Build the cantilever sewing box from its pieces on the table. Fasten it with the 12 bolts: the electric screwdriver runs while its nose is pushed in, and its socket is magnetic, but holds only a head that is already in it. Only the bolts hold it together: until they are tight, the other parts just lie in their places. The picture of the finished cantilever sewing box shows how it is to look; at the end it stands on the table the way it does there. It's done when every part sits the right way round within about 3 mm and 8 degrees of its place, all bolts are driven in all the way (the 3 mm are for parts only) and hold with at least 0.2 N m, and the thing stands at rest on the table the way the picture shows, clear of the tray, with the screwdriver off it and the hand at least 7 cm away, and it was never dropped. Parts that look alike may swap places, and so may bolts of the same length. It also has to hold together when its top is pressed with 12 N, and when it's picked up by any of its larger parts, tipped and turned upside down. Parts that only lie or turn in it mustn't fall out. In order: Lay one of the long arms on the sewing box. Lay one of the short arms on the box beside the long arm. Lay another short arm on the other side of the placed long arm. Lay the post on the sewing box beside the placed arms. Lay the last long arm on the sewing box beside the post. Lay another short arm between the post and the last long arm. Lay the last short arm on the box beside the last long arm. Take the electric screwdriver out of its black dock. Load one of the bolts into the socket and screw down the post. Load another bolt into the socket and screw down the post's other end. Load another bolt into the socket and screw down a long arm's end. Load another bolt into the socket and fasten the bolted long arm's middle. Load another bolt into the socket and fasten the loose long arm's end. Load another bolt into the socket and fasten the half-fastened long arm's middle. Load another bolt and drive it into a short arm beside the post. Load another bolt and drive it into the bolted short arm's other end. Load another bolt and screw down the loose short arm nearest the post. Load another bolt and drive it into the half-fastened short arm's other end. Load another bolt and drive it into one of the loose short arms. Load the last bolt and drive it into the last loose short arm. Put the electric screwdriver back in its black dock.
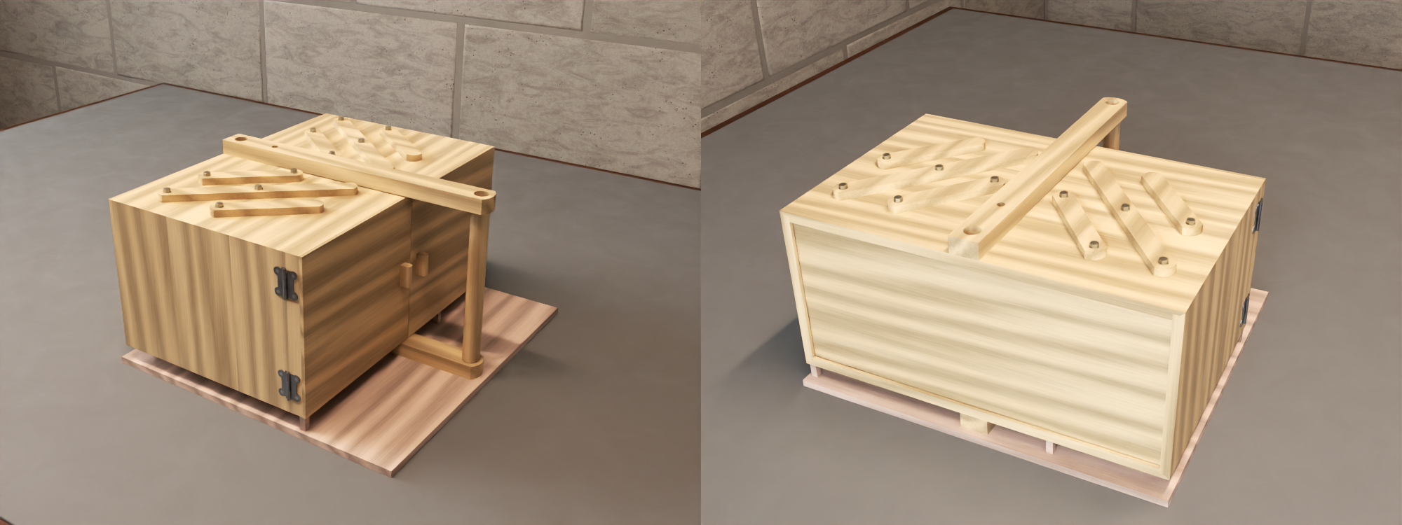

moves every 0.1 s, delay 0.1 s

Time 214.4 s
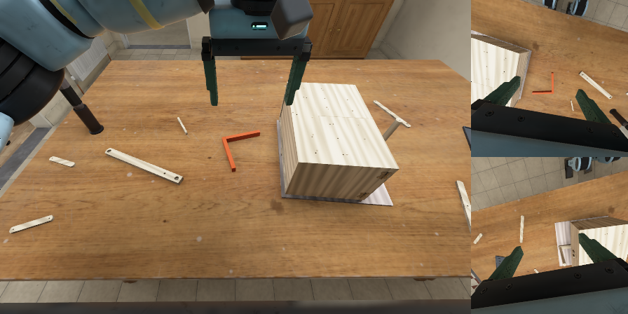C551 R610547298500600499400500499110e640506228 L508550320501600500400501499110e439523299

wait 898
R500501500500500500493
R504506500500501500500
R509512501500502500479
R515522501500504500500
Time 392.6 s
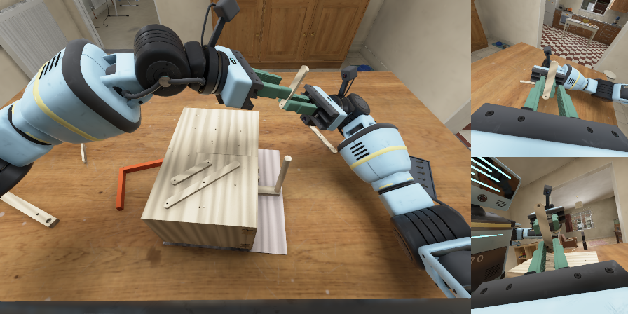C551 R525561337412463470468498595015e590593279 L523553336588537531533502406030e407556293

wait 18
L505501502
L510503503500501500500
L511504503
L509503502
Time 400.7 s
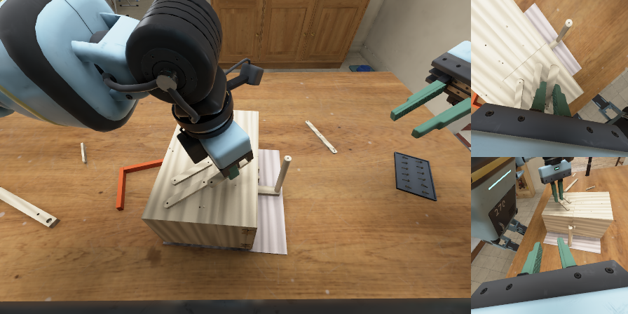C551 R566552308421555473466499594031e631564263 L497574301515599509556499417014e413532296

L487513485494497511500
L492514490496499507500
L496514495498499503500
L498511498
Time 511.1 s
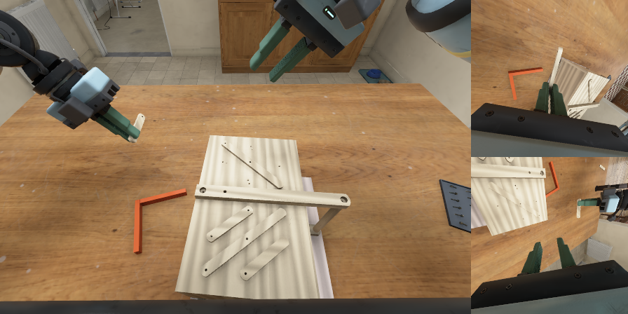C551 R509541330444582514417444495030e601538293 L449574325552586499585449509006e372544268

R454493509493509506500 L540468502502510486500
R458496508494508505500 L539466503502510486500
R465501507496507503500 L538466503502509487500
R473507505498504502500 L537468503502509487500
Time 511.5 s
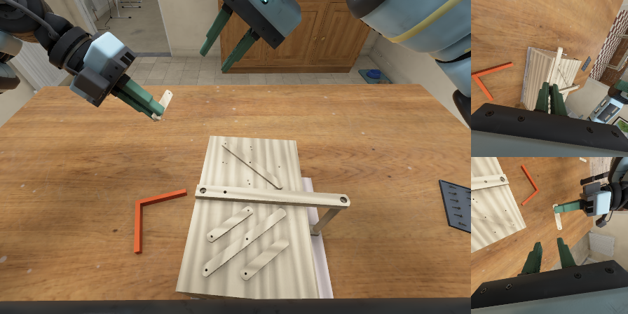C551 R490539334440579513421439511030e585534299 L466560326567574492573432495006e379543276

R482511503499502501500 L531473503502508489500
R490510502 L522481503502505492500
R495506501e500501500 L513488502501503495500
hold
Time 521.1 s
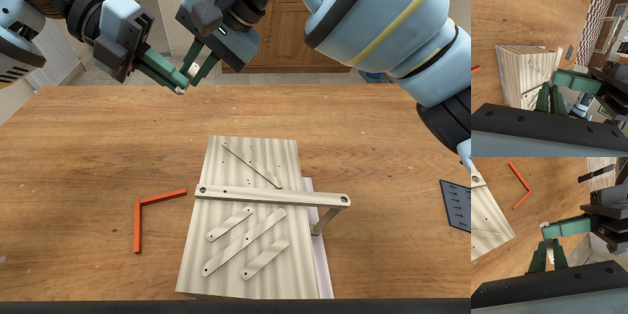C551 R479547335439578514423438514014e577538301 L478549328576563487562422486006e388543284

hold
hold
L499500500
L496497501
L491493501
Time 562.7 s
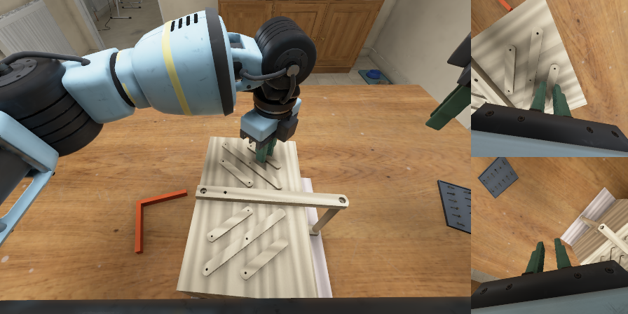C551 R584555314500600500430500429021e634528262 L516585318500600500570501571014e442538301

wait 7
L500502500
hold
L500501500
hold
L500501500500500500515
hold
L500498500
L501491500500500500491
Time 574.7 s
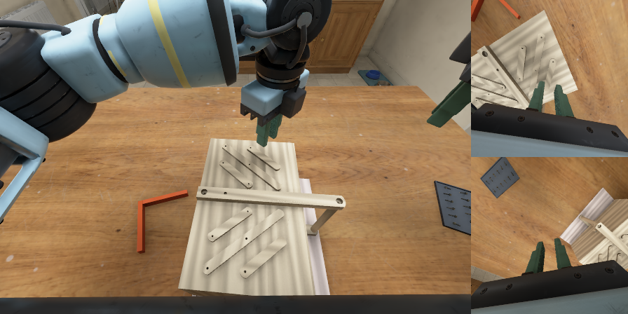C551 R584554315500600501430500429021e634532264 L516572319500600500570500571020e443532301

R500475499e497479500 L500474499e501472494
R500475500e498475497 L500475500e502472493
R500487500 L500488499499500500500
R500498501499500500500 L500498500
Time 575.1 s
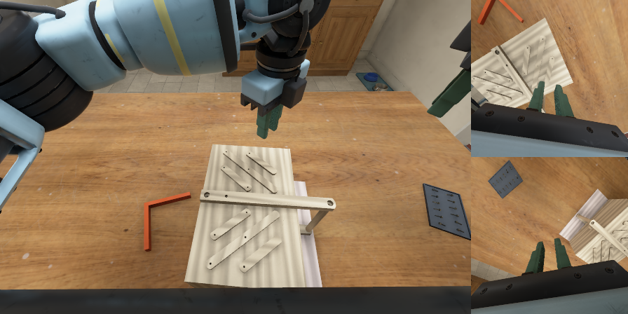C551 R584552318500600501430500429021e632533268 L516570323499600501570500571020e443529302

hold
L500499501500500500500
R500498500
hold
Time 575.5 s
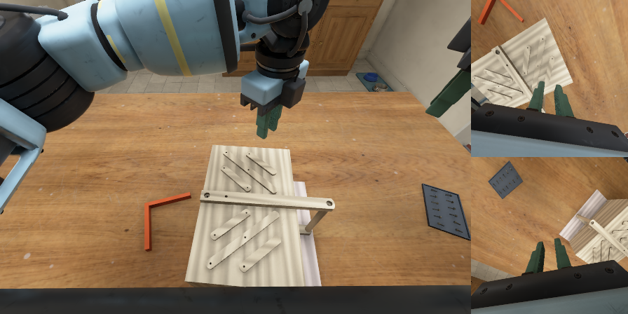C551 R584552318500600500430500429021e632532268 L516570323500600500570501571020e443528302

hold
L500500500 B500501500
B500506500
B500514500
B500522500
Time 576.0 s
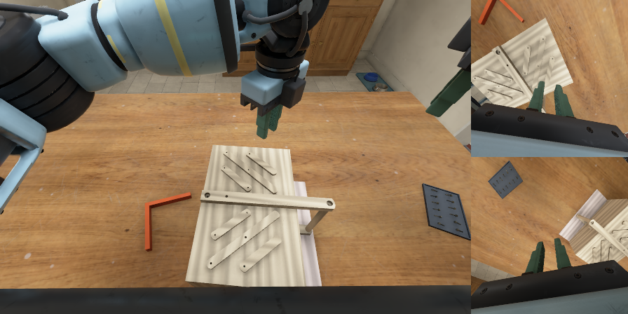C551 R584552318500600500430500429021e631532268 L516570323499600500570501571020e443528302

B499527500
B499530500
B500529500
B500525500
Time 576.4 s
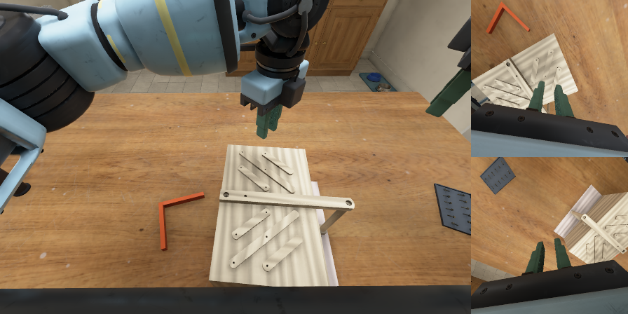C551 R584552318500600500430500429021e632532268 L516570323500600500570501571020e444528302

R501501501 B500518500
B500510500
hold
hold
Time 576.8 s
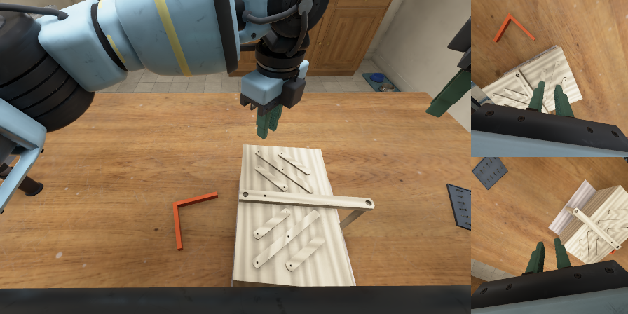C551 R584552318500600500430500429021e633532268 L517570323500600500570500571020e444528302

hold
hold
hold
hold
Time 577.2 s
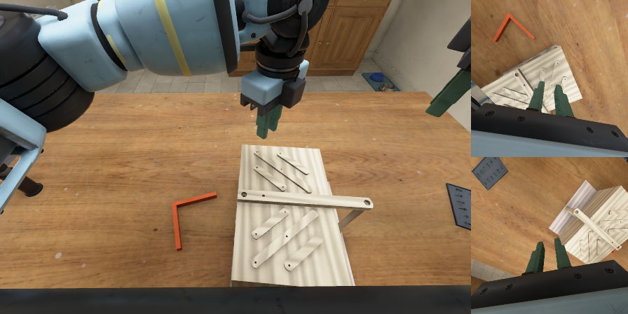C551 R584552318500600500430500429021e632532268 L516570323500600500570501571020e443528302

hold
hold
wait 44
L498500500500500500505
L492500500500501500500
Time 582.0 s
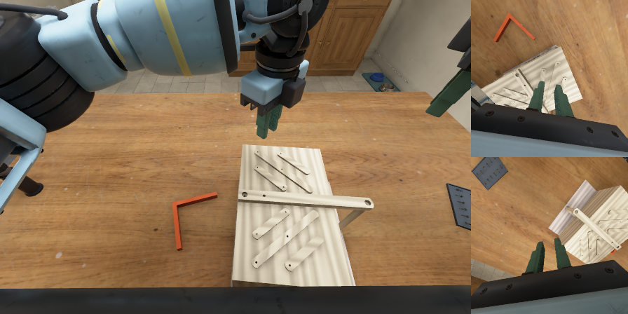C551 R584552318500600500430500429021e632532268 L516570323500600500570501571020e443528302

L483500500500502500500
L470500501500503500500
L460500501500504500503
L454501501500505500500
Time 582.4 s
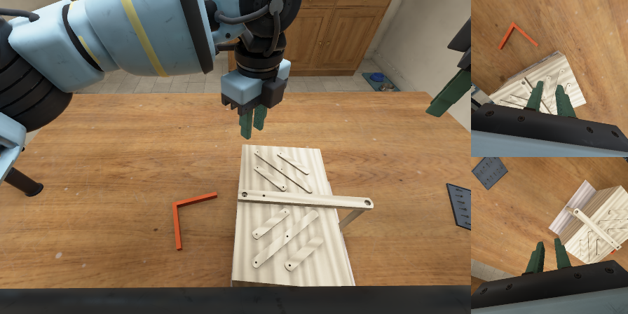C551 R584552318500600500430500429021e632532268 L507570323500600500572500569028e436528302

L453501502500506500503
L451501502499506500500
L450500502499505500504
L450500501500505500500
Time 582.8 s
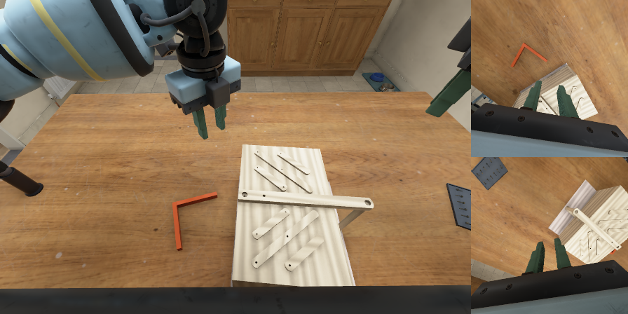C551 R584552318500600500430500429021e632532268 L486571323500600500578500563035e417530299

L450500500500506501503
L450499500500506501500
L450499501500505500503
L450499502500505500500
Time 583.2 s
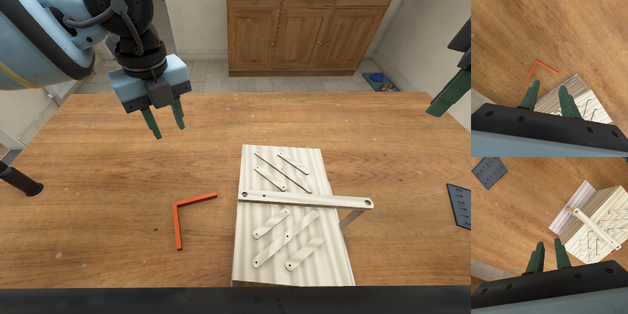C551 R584552318500600500430500429021e632532268 L467570323500600500582500557038e399532292

L450500503499506501503
L450499502499506501500
L450499501500505500503e470501474
L450500500500505500500
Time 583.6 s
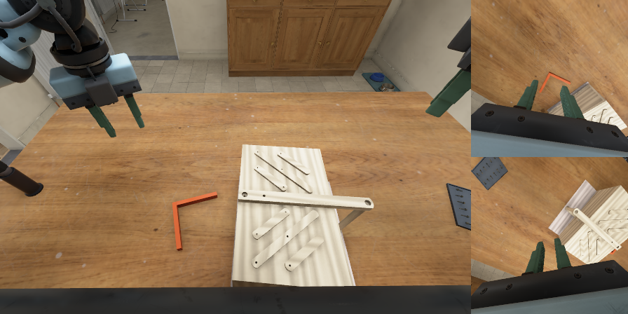C551 R584552318500600500430500429021e632532268 L442570324500600499587501549047e384535283

L450500500500505500500
L451501501500506500500
L451501502500506501500
L451501502500505501500
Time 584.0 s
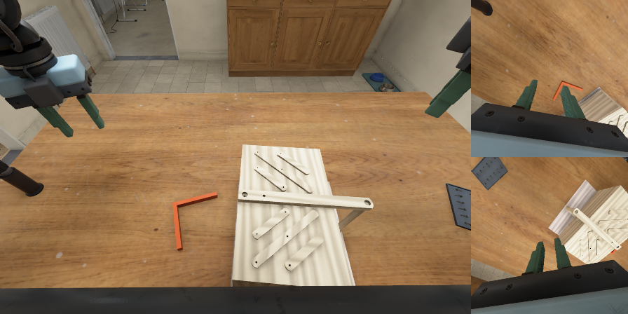C551 R584552319500600500430500429021e632532268 L421570324500600500591500541047e373536271

L452500502500505500500
L451500502500505500500
L450501502500506501500
L450502501500506501500e490499481
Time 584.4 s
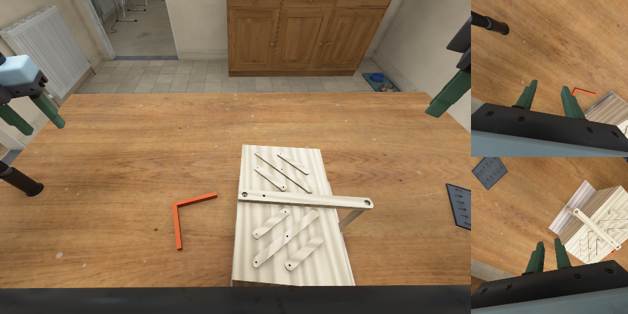C551 R584552319500600500430500429021e632532268 L402571325500600500594500535047e366538262

Re500501500 L451501500500505500500
L450500501501505500500
L451501501500506500500
L451497501500506501500
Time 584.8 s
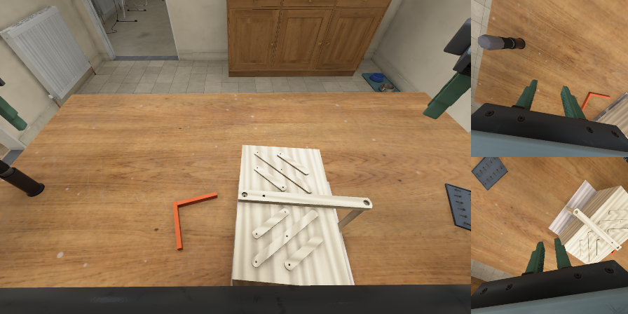C551 R584553319500600500430500429021e632533269 L378572326500600500597500526047e363538255

L451498500500505501500
L451498501501505501500
L452499501501506500500
L455502501500505500500
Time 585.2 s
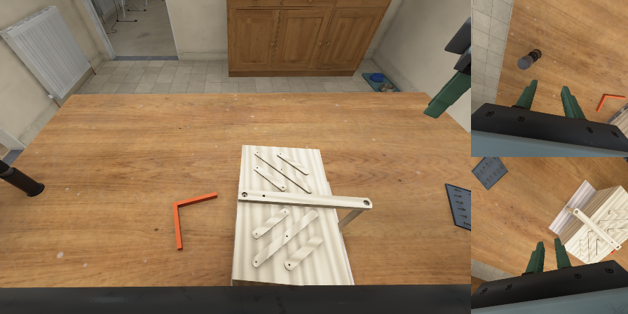C551 R584553319500600500430500429021e632533269 L357571326500600500598500518047e362538253

L461506502500504501500
L473511502500503501500
L484515501501502501500
L494515501
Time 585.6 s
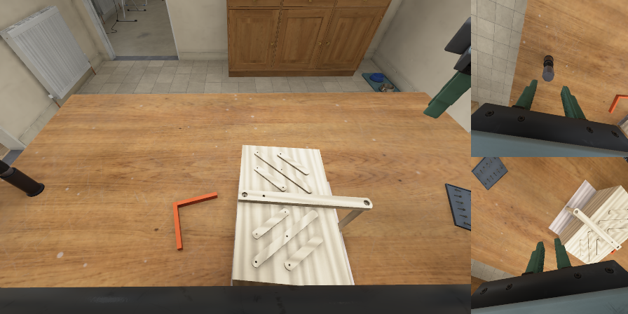C551 R584553319500600500430500429021e632533269 L343574326500600500599500512047e363538255

L499511501
L500506501
L500502500500500500500
L500500500
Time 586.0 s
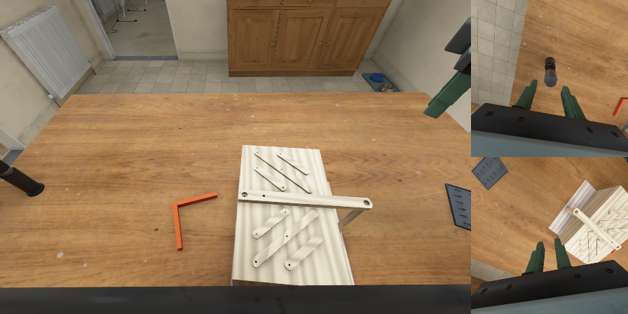C551 R584553319500600500430500429021e632533269 L341578326499600500599501512047e362540255

hold
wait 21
L500502500
L500505500
L500511500
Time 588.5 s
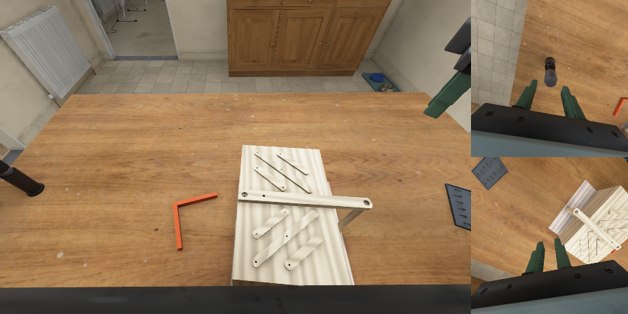C551 R584553319500600500430500429021e632533269 L341579326499600500599501512047e363540255

L501516501
L501521501
L501526500e498504497
L500529500
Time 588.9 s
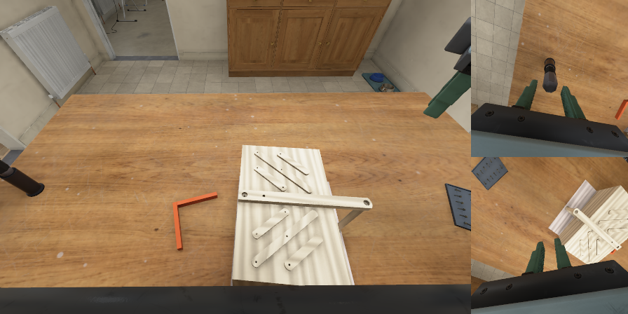C551 R584553319500600500430500429021e632533269 L341585327499600500599501512047e362542254

L500529500
L500527499
L500523500
L500517501
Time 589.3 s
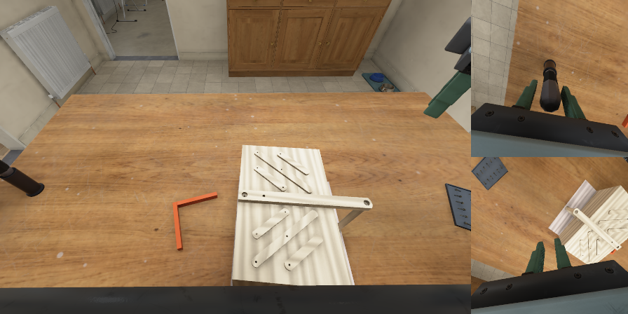C551 R584553319500600500430500429021e632533269 L341597326499600500599501511047e362544253

L500512501
L500507500
L500504500
L500502500
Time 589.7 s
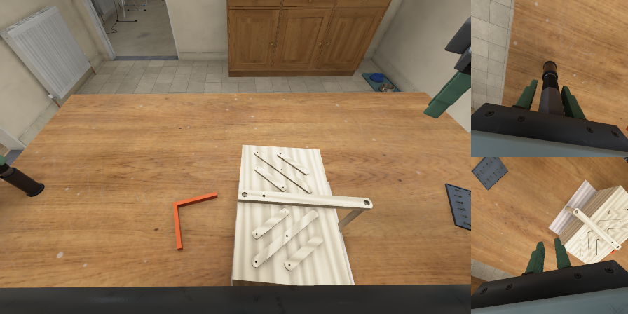C551 R584553319500600500430500429021e632533269 L341603327499600500599501512047e362546253

hold
L501501500500500500460
L500501500500500500460
L500501500500500500460
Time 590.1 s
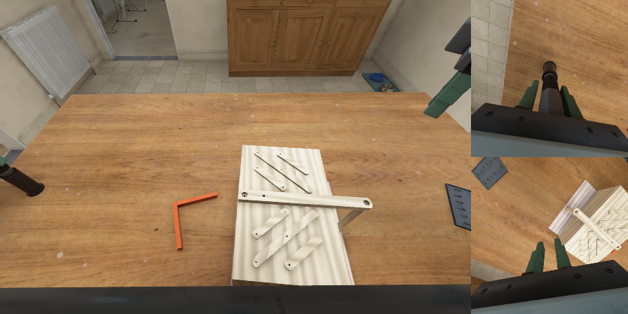C551 R584553319500600500430500429021e632533269 L342603327499600500599501512035e362546253

L500501500500500500471
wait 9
L500500500
L500498500
L499494500
L499484500
L499474500
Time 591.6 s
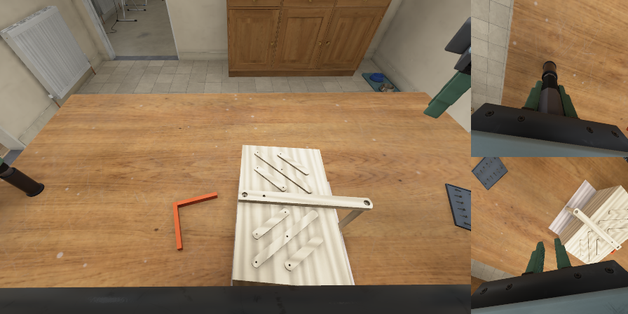C551 R584553319500600500430500429021e632533269 L342603327499600500599500511029e362546253

L500465500
L500460500
L500456501
L501455501
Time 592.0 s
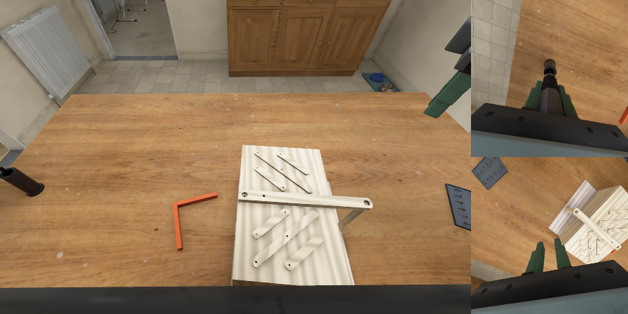C551 R584553319500600500430500429021e632533269 L341589327500600501599500512029e362542253

L504455501
L509457500
L520465499
L530473498
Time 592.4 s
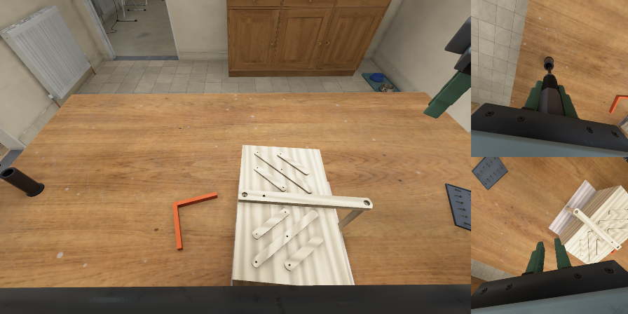C551 R584553319500600500430500429021e632533269 L342573327500600500599500512029e363537256

L539480497e499493496
Re500500500 L545483497
L549486498e501496501
Re500505502 L549490497
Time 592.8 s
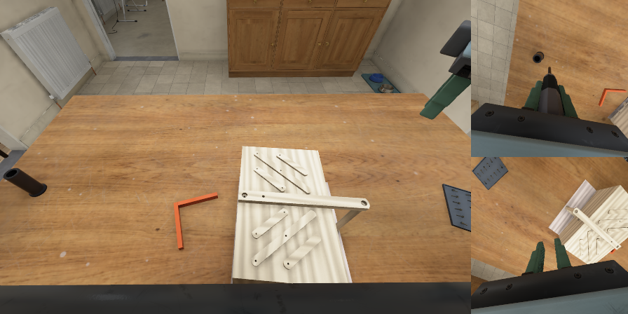C551 R584554320500600501430500429021e632533269 L359562327499600501599501512029e363536256

L549483498e503489504
Re500505502 L548489495e504484503
L549483496e505478503
L550492494e507487508
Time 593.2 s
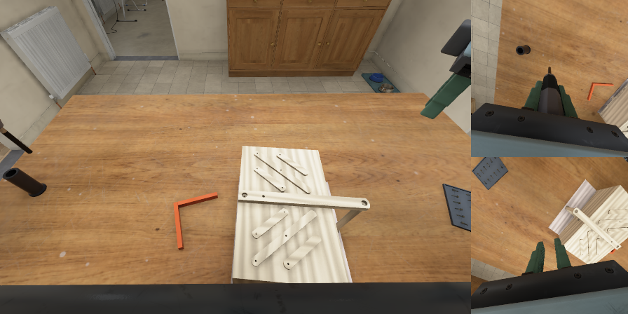C551 R584553320500600501430500429021e632533269 L379556326499600501599501511029e364533257

Re500498500 L550485497e509482510
L548488497499500500500e511480511
L548486498
L549488497
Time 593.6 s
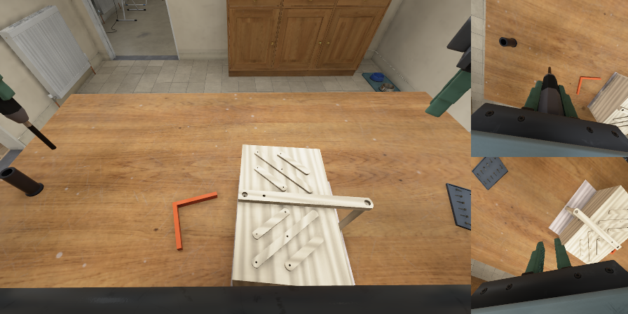C551 R584552319500600500430500429021e632532268 L400550323499600500599501511029e368523260

L550486497e517485517
L548485497
L545485497
L540487497
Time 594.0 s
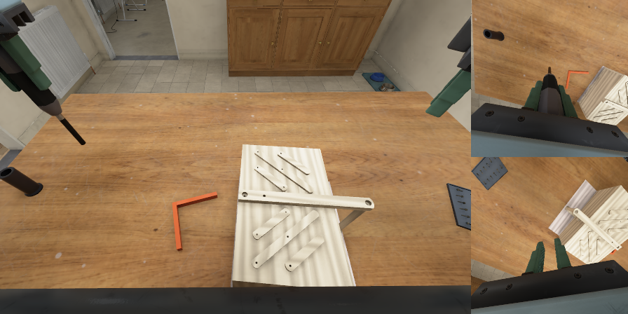C551 R584552318500600500430500429021e632532268 L419545322499600500599501511029e375516268

L531492497
L522495498
L511497499
hold
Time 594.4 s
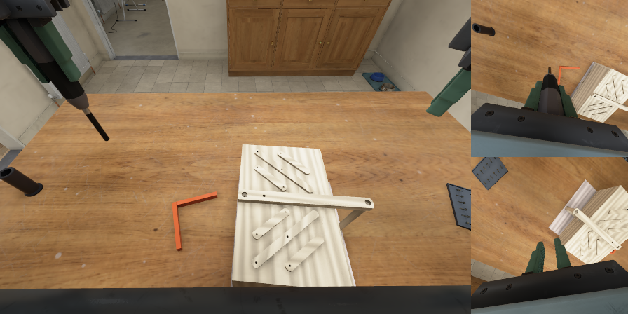C551 R584552318500600500430500429021e632532268 L435540320499600500599501511029e382512274

L500499500
hold
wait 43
B499497500
B496493500
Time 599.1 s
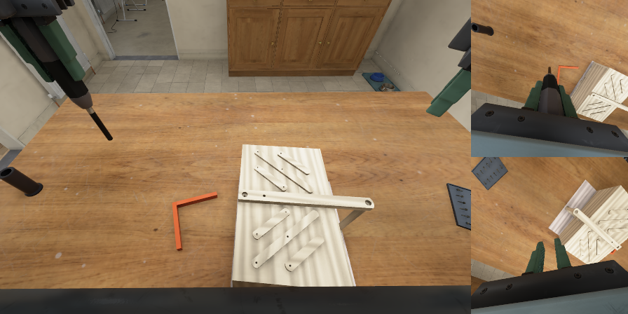C551 R584552318500600500430500429021e632532268 L436540321499600500599501511029e382512274

B494488500
B492483500
B490478500
B488475500
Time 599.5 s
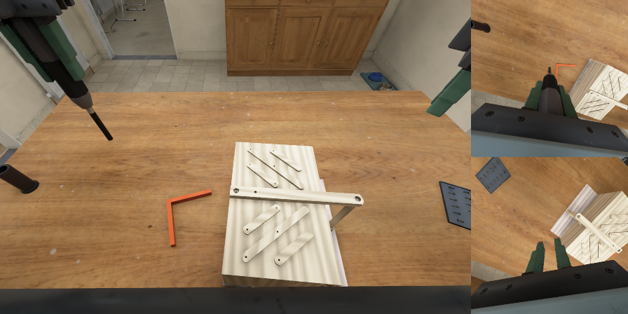C551 R584552318500600500430500429021e631532269 L436540321499600500599501511029e382512275

B486471500
B484468500
B483466501
B483464501
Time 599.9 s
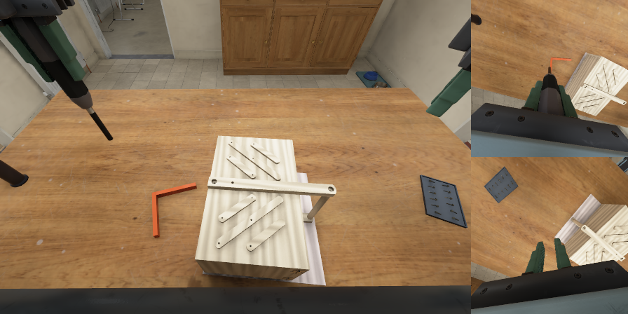C551 R584552318500600500430500429021e630532269 L436540321499600500599501511029e381512275

B482463500
B482463500
B482463500
B482463500
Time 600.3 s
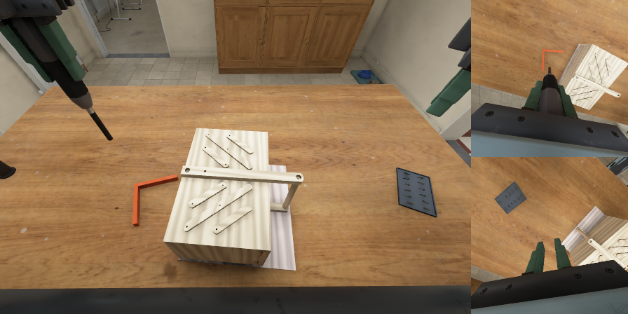C551 R584552318500600500430500429021e630532269 L436540321499600500599501511029e380512275

B483465500
B484467500
B485469500
B486472500
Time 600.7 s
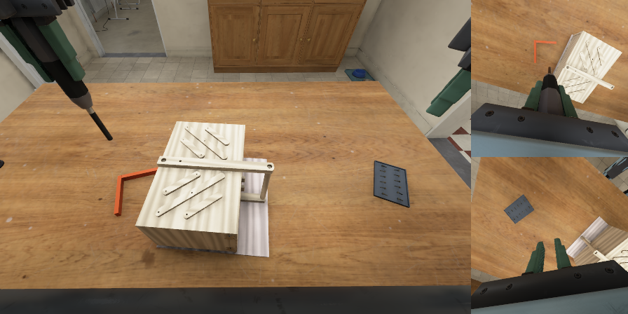C551 R584552318500600500430500429021e630532269 L436540321499600500599501511029e381512275

B488476500
B490480500
B493484501
B495489501
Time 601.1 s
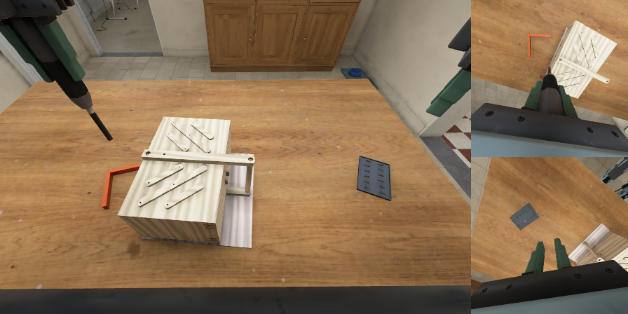C551 R584552318500600500430500429021e631532269 L436540321499600500599501511029e381512275

B497493500
hold
hold
hold
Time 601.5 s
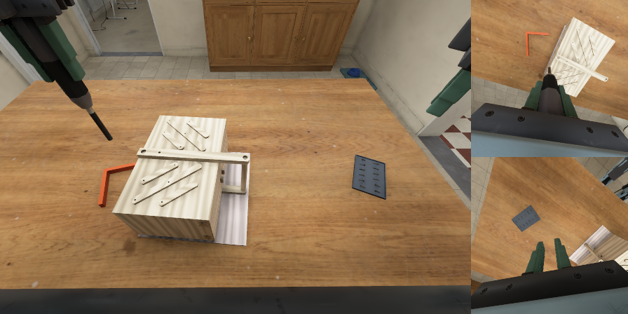C551 R584552318500600500430500429021e632532269 L436540321499600500599501511029e382512274

hold
hold
hold
hold
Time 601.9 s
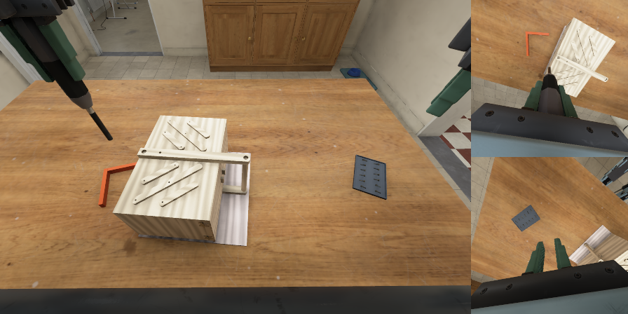C551 R584552318500600500430500429021e632532268 L436540321499600500599501511029e382512274

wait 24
R502504502
R504509504500499500497e503498495
R509518508500498500507e505496491 Le500500500
R513528511500498500497e507499490
